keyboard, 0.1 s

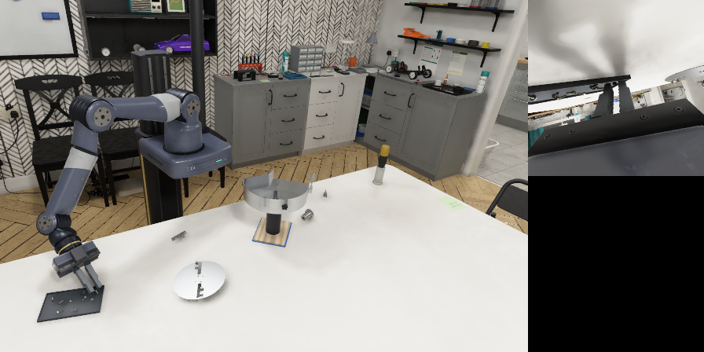R -437 758 733, 64 57 -51, 63 0 78, 12. Base. Camera 776, 2 46 89, 100 -5 0

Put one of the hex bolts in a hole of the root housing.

> x12
